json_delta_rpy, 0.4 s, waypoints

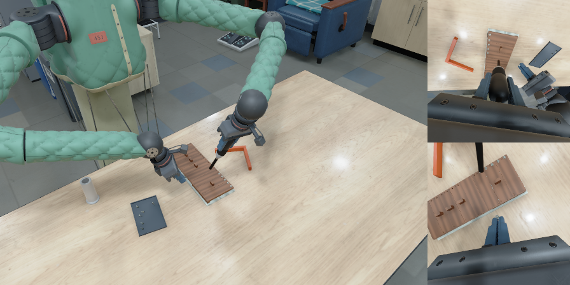R 704 -55 836, 14 40 -91, 94 -34 -1, 2. L 790 79 977, -38 -16 -91, -8 -98 20, 32. Base. Camera 1422 -450 1693, -61 46 -65, 62 78 -2

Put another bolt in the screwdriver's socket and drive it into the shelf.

{"right": {"position": {"x": 0.7, "y": 0.0, "z": 0.9}, "rotation": {"roll": 0.1, "pitch": 0.1, "yaw": 0.0}, "grip": 0.00}, "left": {"position": {"x": -33.5, "y": -18.7, "z": 17.6}, "rotation": {"roll": -4.9, "pitch": 1.0, "yaw": 29.2}, "grip": 0.00}, "base": {"forward": 0.0, "left": -0.1, "turn_left": 0.0}}
